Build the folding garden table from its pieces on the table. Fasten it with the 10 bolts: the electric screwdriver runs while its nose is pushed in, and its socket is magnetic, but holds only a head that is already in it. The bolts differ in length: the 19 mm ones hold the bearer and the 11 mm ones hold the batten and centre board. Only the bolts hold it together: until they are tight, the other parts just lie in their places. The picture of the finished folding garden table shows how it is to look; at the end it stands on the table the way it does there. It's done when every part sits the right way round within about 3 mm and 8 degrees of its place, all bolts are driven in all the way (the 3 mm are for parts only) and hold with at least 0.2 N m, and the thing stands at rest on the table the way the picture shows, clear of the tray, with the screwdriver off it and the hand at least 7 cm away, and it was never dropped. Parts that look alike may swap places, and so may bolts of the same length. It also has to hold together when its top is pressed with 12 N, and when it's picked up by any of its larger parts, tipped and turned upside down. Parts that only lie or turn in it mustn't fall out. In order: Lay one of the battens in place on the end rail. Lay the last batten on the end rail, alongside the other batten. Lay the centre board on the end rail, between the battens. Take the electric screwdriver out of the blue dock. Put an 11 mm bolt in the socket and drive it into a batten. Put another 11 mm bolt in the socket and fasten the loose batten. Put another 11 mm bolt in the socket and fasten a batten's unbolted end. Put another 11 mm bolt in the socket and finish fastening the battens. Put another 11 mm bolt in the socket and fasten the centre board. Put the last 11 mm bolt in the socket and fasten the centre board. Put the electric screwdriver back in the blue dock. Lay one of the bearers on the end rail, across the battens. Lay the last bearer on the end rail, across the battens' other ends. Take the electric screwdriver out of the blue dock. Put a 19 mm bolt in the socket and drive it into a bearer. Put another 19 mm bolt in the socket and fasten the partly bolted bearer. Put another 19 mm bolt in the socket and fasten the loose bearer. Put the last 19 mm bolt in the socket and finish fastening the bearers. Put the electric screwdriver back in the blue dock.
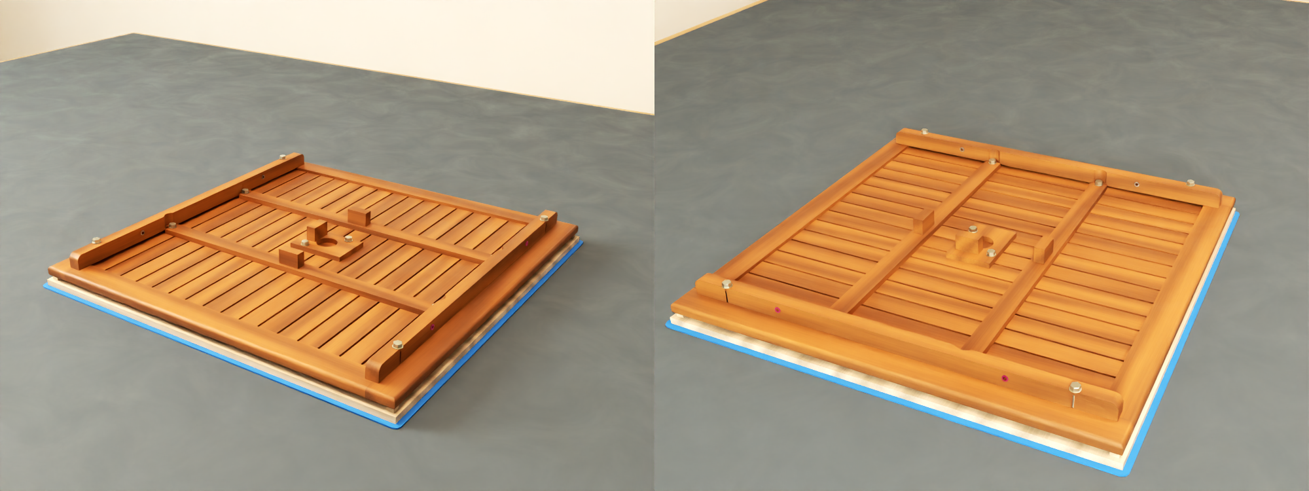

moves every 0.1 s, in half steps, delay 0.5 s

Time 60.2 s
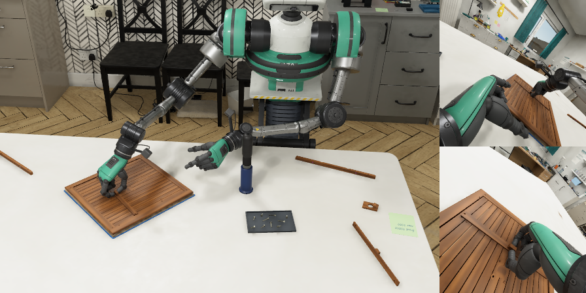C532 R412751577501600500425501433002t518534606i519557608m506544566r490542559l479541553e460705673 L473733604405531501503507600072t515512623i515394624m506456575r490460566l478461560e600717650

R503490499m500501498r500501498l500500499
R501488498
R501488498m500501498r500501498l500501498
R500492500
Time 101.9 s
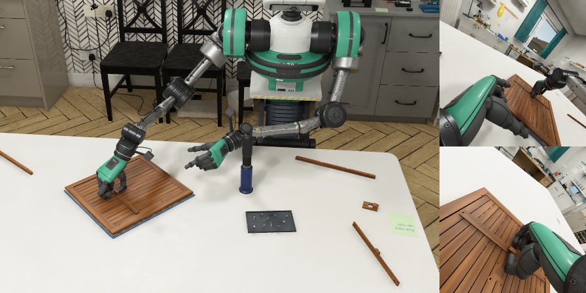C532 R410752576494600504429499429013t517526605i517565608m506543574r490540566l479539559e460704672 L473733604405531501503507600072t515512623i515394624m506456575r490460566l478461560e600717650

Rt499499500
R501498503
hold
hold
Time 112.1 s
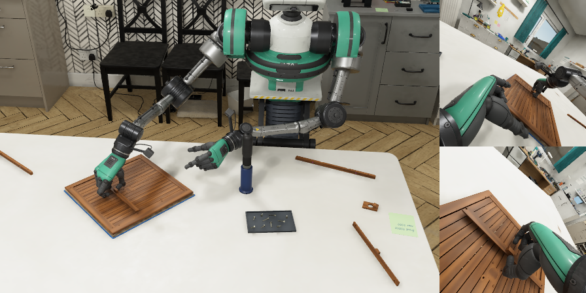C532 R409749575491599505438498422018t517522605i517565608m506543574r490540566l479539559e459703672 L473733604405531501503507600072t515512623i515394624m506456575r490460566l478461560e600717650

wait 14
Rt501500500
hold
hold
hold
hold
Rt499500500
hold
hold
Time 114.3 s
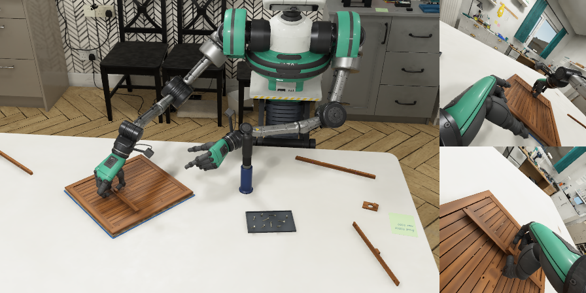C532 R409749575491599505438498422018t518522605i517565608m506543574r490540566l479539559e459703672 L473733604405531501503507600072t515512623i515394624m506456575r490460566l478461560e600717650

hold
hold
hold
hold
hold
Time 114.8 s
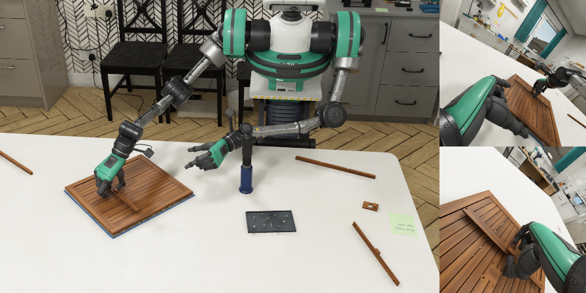C532 R409749575491599505438498422018t518521606i517565608m506543574r490540566l479539559e459703672 L473733604405531501503507600072t515512623i515394624m506456575r490460566l478461560e600717650

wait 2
R500500500
R499502497
R499504497
R498504499
hold
R500500500
R500500500
R500502500
R500502500
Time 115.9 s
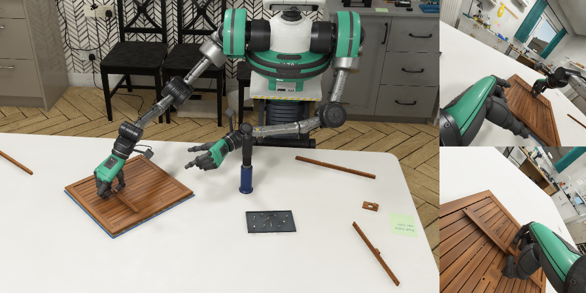C532 R409750575491599505438498422018t517521606i517565608m506543574r490540566l479539559e459703671 L473733604405531501503507600072t515512623i515394624m506456575r490460566l478461560e600717650

R503502499
R502500501
R501500503
hold
R499500502
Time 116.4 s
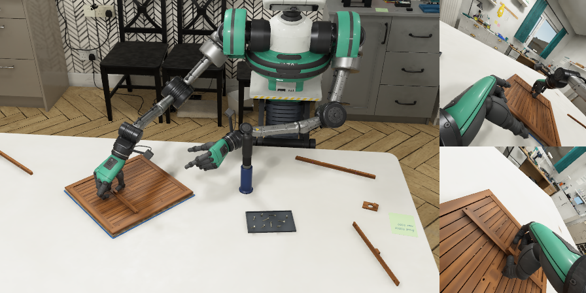C532 R409751575491599505438498422018t517521606i517565608m506543574r490540566l479539559e459703671 L473733604405531501503507600072t515512623i515394624m506456575r490460566l478461560e600717650

hold
R498500499
hold
R501500498
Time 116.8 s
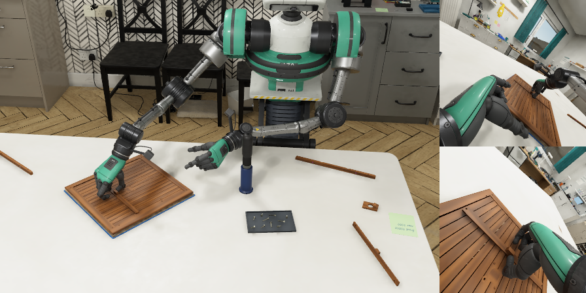C532 R409751575491599505438498422018t517521606i517565608m506543574r490540566l479539559e459703671 L473733604405531501503507600072t515512623i515394624m506456575r490460566l478461560e600717650

R503500499t500501500
R504500500
hold
R502500501
hold
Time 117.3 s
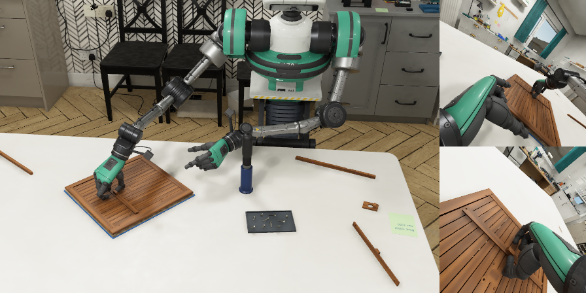C532 R408751575491599505438498422018t517521606i517565608m506543574r490540566l479539559e459703671 L473733604405531501503507600072t515512623i515394624m506456575r490460566l478461560e600717650

hold
R500500500
hold
R500500500
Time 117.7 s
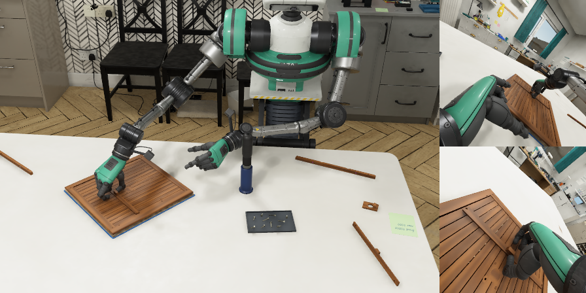C532 R409751575491599505438498422017t517522606i517565608m506543574r490540566l479539559e459703671 L473733604405531501503507600072t515512623i515394624m506456575r490460566l478461560e600717650

Rt501500500
hold
hold
hold
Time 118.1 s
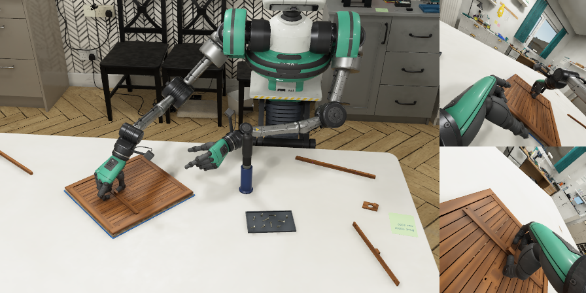C532 R409751575491599505438498422017t517522606i517565608m506543574r490540566l479539559e459703671 L473733604405531501503507600072t515512623i515394624m506456575r490460566l478461560e600717650

hold
hold
hold
hold
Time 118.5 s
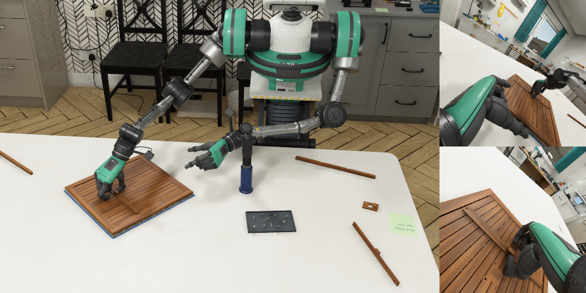C532 R409751575491599505438498422017t518522606i517565608m506543574r490540566l479539559e459703671 L473733604405531501503507600072t515512623i515394624m506456575r490460566l478461560e600717650

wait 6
Rt500500499
hold
hold
Rt500500501
Rt501500501
hold
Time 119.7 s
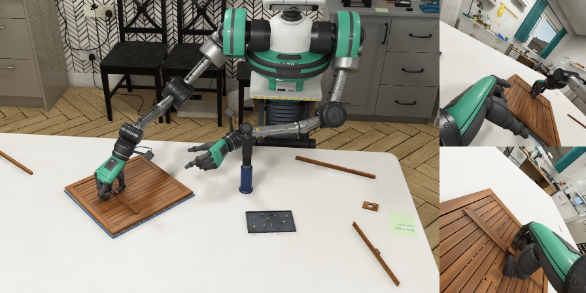C532 R409751575491599505438498422017t518522606i517565608m506543574r490540566l479539559e459703671 L473733604405531501503507600072t515512623i515394624m506456575r490460566l478461560e600717650

hold
hold
hold
hold
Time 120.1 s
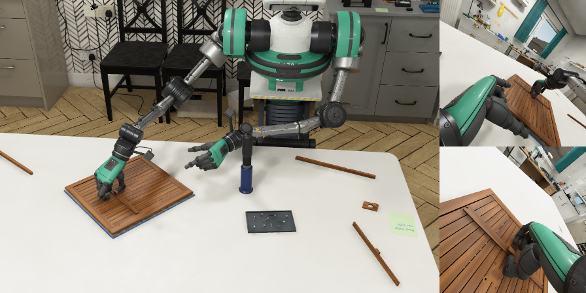C532 R409751575491599505438498422017t517522605i517565608m506543574r490540566l479539559e459703671 L473733604405531501503507600072t515512623i515394624m506456575r490460566l478461560e600717650

hold
hold
hold
Rt499500500
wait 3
Rt501500500
hold
hold
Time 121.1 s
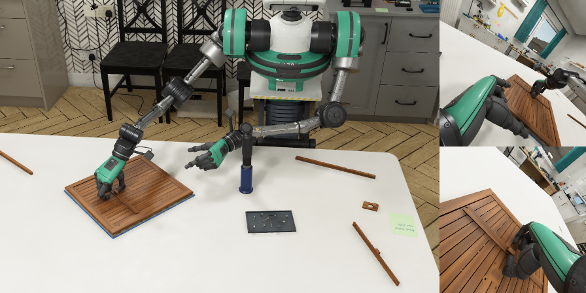C532 R409751575491599505438498422017t518522605i517565608m506543574r490540566l479539559e459703671 L473733604405531501503507600072t515512623i515394624m506456575r490460566l478461560e600717650

hold
hold
hold
hold
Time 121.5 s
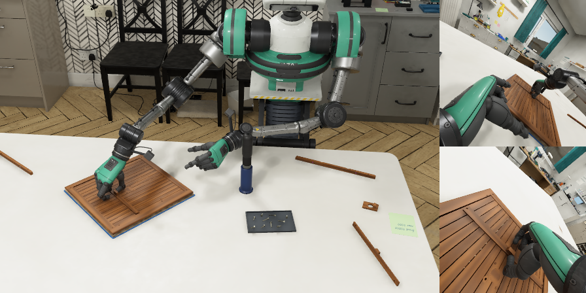C532 R409751575491599505438498422017t517522605i517565608m506543574r490540566l479539559e459703671 L473733604405531501503507600072t515512623i515394624m506456575r490460566l478461560e600717650

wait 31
Rt500501500
hold
R501498503
R501500503
R502500501t501500500
hold
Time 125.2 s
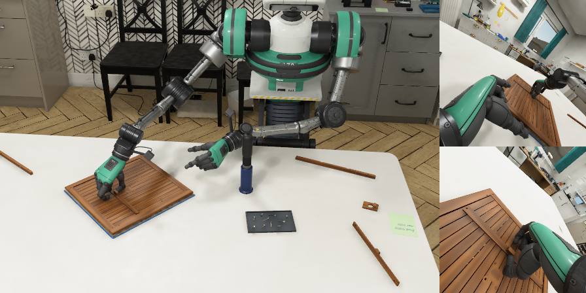C532 R409751575491599505438498422017t517522605i517565608m506543574r490540566l479539559e459703671 L473733604405531501503507600072t515512623i515394624m506456575r490460566l478461560e600717650

R502500501
R499500502
hold
R497500501
